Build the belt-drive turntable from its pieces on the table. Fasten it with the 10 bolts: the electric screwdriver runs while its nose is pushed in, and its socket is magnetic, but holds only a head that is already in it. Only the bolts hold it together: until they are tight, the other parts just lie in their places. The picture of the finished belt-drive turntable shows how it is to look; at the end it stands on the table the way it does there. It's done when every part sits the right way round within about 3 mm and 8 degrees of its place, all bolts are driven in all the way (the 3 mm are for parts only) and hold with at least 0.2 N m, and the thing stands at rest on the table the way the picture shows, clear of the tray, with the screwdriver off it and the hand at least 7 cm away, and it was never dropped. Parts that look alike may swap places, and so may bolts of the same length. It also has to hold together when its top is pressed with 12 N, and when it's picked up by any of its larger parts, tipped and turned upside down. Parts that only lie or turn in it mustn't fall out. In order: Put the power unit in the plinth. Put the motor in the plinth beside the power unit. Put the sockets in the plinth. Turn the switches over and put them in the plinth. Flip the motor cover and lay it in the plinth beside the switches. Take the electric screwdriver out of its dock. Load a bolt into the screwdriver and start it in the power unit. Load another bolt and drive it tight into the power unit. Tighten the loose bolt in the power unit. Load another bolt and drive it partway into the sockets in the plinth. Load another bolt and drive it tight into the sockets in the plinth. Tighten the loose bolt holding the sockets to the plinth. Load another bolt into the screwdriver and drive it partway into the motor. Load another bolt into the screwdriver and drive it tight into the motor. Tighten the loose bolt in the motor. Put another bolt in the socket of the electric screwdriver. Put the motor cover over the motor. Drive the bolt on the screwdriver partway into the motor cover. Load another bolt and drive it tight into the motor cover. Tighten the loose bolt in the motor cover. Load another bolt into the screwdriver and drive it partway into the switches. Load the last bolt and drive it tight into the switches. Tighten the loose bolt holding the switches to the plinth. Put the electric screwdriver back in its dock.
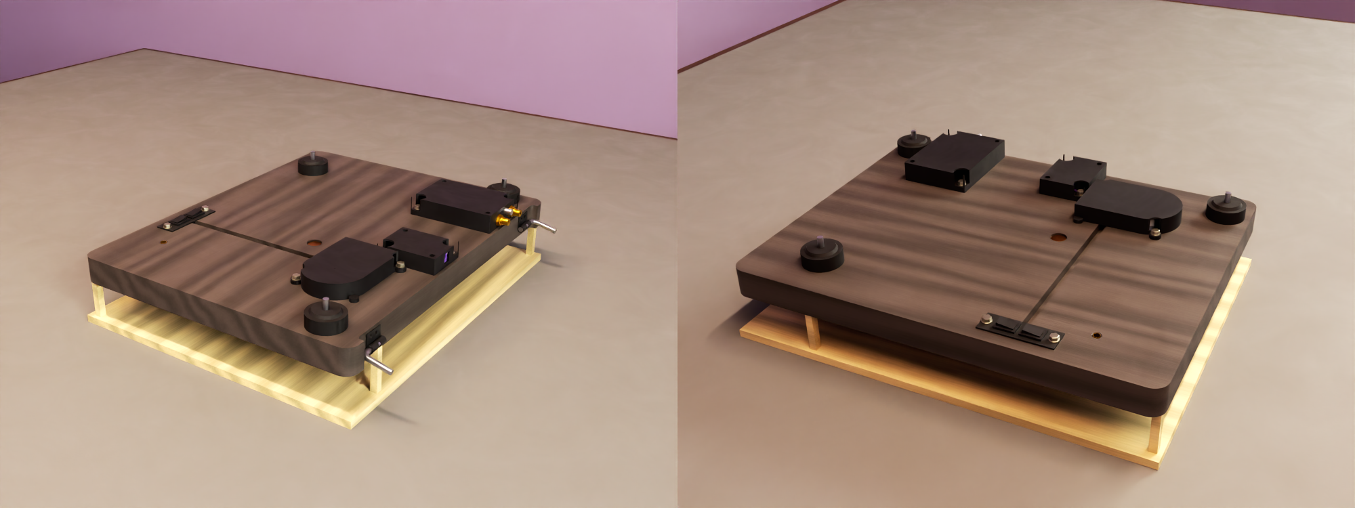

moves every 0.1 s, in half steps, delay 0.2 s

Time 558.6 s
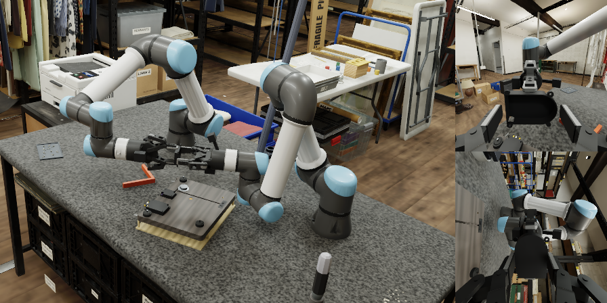C526 R470696631600500494500400501048 L473696631400501506506500600086

R486506504502500507500 L536496492503500497500
R493510508504500514500 L544492483505500494500
R509522511506500527500 L549484468511500488500
R525532514511502539500 L551476457516498482497
R544540520513502554500 L553470446522496474500
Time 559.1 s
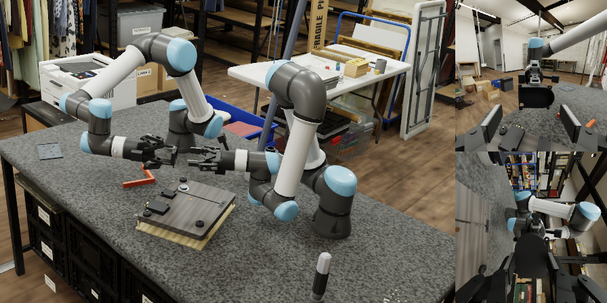C526 R467697632600505494505400499048 L482696629400503505505498600086

R556546528517504566500 L554468436526496470497
R554544526514508566500 L553470437525496471500
R547540522512508562500 L549474442524494473500
R544540523511508557500 L546478445521492473500
R545538524509508556500 L546482445519490472500
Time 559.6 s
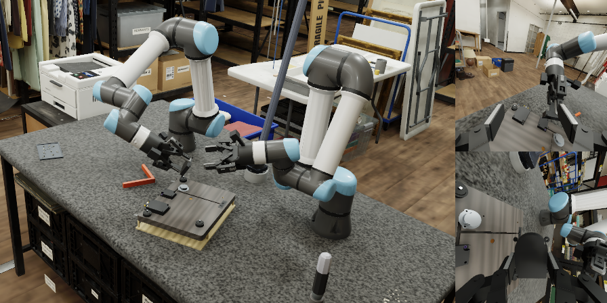C526 R479709638584554496553416485048 L498687612403524506500474597081

R545538524508510555500 L547486443519488472500
R548540524508510558500 L551484439519488472497
R551542524508510560500 L555484434519486469507
R551542524508512563500 L558484428522484466500
R550544522507512559500 L562486424523482464500
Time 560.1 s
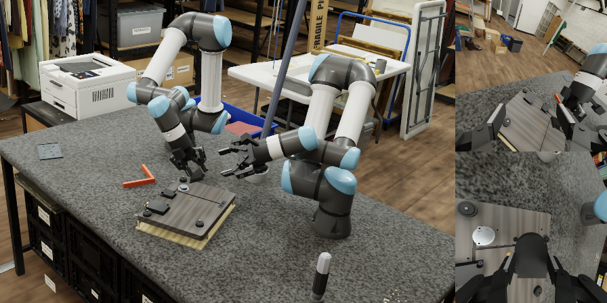C526 R491720644547588498585455473048 L511683596411544506484457589078

R542544519503510551500 L567486421523482464496
R531540514501506538500 L566488419522480466500
R520534510502504525500 L564492418522478466497
R512528505502502513500 L563494417520478465500
R506522502 L564496415520478465500
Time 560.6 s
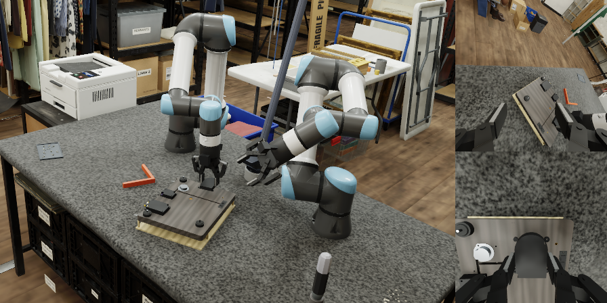C526 R502732649504600500593497463048 L528679575426568504456448573073

R502514501 L564500418519476466500
R499508502 L565502416516474466496
L565504416513472467500
R500502500 L564508418512472465500
L564510418511472467500
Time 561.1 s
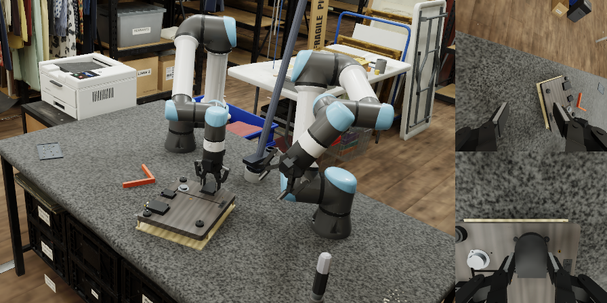C526 R503736650500600500593500462048 L547678553449586503427454550069

L564510418509470468497
L563512417508470467500
L563514417505470467500
L560520420504470469500
L556524424502472470497
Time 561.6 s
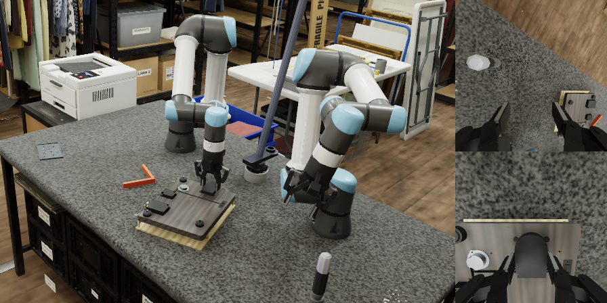C526 R503736650500600500593500462048 L565680532475597502406476523066

L548526436500476473500
L536522449500480479500
L525518463500486484500
L515514476498492490500
L505508488
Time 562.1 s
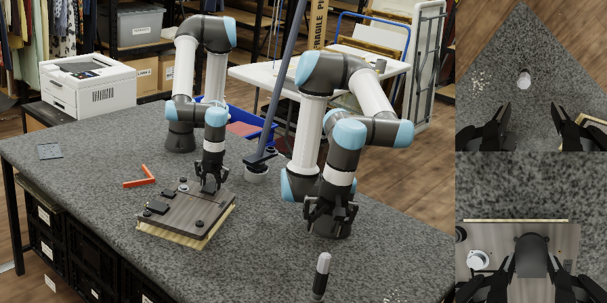C526 R503736650500600500593500462048 L577684516496600501400496501063

L501504496
hold
hold
hold
hold
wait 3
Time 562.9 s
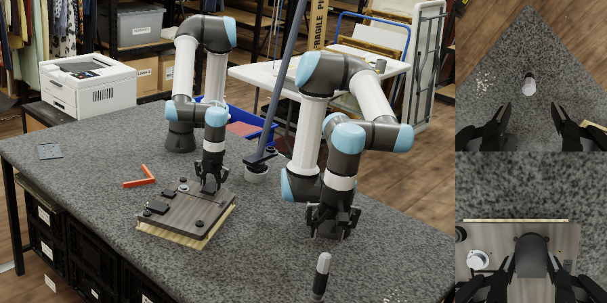C526 R503736650500600500593500462048 L580686513500600500400500498063

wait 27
R500502500
R500504500
R500508500
R498510499
R498510499
R500510500
R500510500
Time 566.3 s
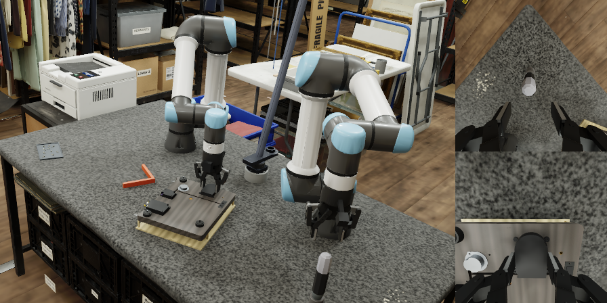C526 R503738649500600500593500462048 L580686513500600500400500498063

R498510499
R498506499
R500504500
R500500500
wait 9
R500500500499500502515
R500500500499500502506
R500500500500500500500
